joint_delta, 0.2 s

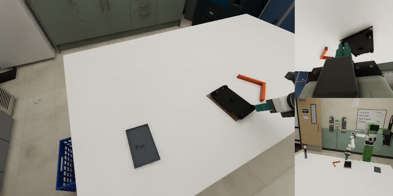R joints 118 94 -122 128 55 -42 -142, 586 -393 54, 42 -11 -90, 24 97 -1, 6. Torso joints 354. Base. Head -25 52. Camera 510 163 508, 56 -26 -79, -42 -91 0

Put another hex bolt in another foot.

R491498499491504503495497 B500500500 E500500
